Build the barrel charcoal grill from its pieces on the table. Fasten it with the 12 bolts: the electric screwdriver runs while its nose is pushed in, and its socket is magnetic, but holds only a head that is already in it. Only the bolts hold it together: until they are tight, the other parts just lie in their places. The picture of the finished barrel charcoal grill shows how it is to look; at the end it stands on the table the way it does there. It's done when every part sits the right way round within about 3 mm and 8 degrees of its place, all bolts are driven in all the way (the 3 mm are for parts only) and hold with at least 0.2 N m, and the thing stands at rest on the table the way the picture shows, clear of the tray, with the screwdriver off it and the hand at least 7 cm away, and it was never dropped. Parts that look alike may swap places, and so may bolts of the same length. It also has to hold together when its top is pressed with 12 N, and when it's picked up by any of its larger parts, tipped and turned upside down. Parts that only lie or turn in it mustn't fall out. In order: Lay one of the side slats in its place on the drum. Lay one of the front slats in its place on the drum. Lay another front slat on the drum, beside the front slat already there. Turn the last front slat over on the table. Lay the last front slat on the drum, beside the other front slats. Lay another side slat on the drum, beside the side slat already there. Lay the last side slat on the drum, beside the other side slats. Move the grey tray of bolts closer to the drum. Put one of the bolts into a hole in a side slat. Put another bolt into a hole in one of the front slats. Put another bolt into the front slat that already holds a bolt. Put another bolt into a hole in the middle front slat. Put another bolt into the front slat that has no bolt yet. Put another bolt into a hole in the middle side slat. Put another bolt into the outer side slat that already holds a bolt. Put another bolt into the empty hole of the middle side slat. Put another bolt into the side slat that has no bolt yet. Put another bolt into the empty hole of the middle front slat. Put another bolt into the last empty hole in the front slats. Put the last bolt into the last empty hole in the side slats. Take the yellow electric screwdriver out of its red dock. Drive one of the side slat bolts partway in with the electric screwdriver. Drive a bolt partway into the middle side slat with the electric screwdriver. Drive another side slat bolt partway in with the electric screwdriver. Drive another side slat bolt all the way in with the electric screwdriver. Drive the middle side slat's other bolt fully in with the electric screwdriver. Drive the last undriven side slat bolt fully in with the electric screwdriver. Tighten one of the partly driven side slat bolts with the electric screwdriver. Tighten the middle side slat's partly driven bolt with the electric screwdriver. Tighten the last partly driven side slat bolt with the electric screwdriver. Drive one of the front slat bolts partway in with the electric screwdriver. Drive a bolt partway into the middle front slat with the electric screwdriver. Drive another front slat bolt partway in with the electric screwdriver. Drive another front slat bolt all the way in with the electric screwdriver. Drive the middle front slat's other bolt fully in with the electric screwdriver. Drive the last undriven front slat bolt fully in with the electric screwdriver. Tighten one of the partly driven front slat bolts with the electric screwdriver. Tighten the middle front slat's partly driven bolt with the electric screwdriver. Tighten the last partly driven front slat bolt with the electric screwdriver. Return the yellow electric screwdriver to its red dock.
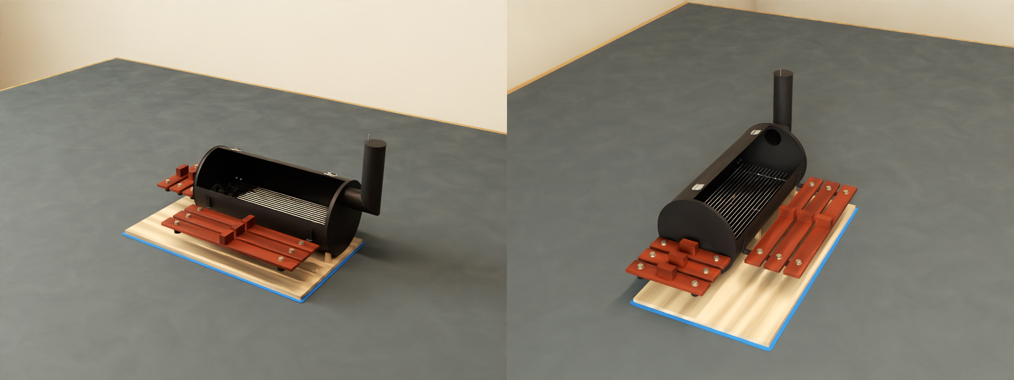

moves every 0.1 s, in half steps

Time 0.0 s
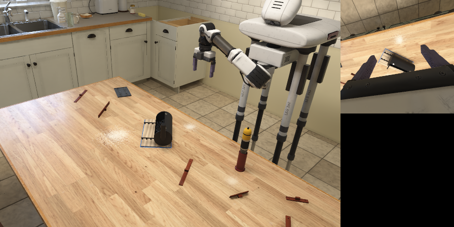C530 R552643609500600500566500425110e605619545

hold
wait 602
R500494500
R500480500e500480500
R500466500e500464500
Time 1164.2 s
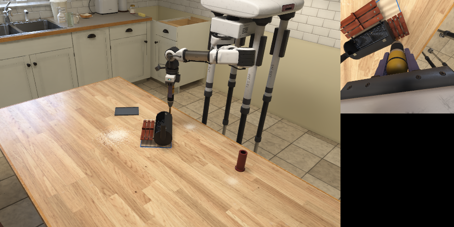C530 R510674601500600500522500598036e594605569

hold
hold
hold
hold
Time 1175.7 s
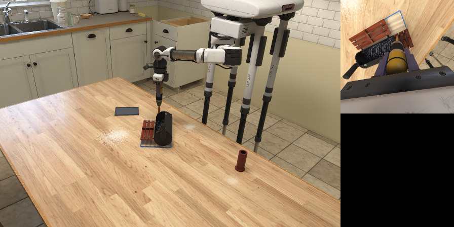C530 R495673601500600500522500598036e578605568

R502504502
R501504504
hold
R498504502
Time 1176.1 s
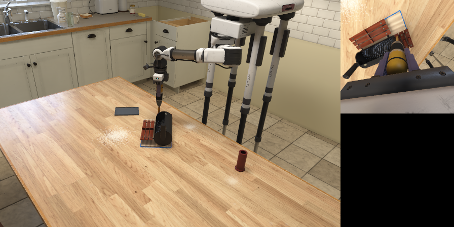C530 R495673601500600500522501598036e578604568

hold
R498506500
hold
R500504500
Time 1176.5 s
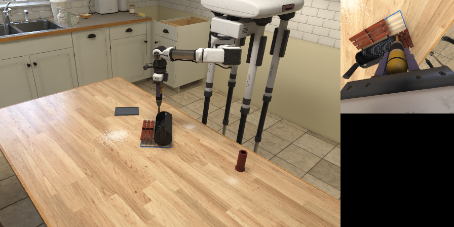C530 R494673601500600500522500598036e577604568

R502504500
hold
R500506500
hold
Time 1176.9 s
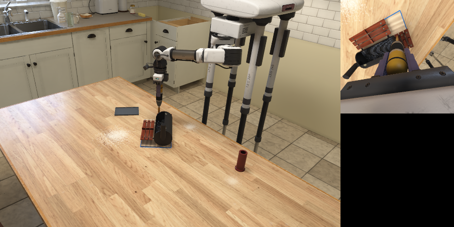C530 R495673601500600500522500598036e578604568

R500506500
hold
hold
R500506500
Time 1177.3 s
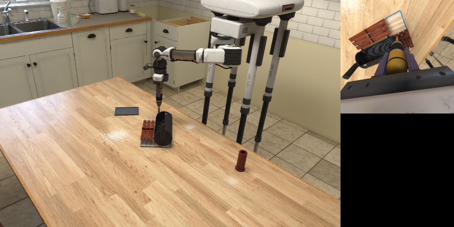C530 R494673601500600500522500598036e578604568

hold
hold
R500506500
hold
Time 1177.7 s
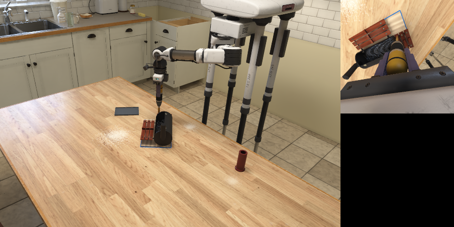C530 R494673601500600500522500598036e578605568

hold
R500506500
hold
hold
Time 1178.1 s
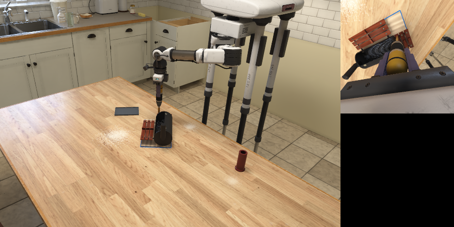C530 R494674601500600500522500598036e578605568

hold
hold
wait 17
R500500500
R500488500
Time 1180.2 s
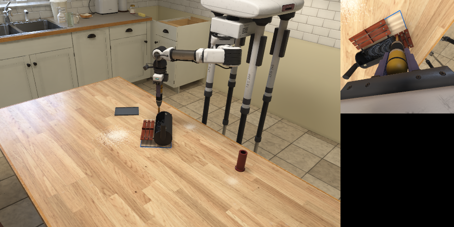C530 R494673601500600500522500598036e578604568

R500480500
R500478500
R503480506
R509482521
